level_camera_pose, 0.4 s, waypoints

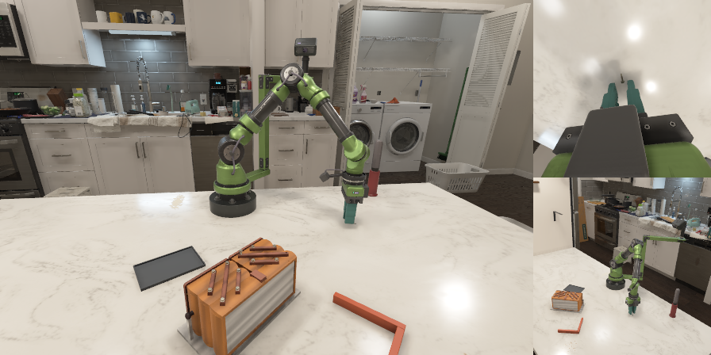R 267 397 745, 0 100 0, -12 0 -99, 20. Camera 417, 0 33 94, 100 0 0
R567599436500600500488500401020

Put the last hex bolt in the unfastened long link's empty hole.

R566601436500600500490500400016
